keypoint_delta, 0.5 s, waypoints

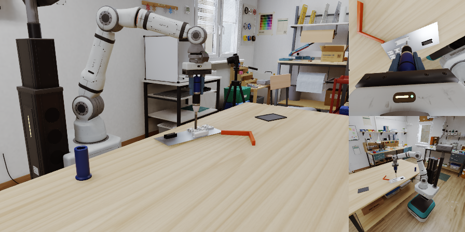R 91 185 1105, 0 100 1, -94 0 -35, 33. Base. Camera 1147, 0 25 97, 100 0 0

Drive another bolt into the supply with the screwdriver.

R493502488467500489529500511 B500500500
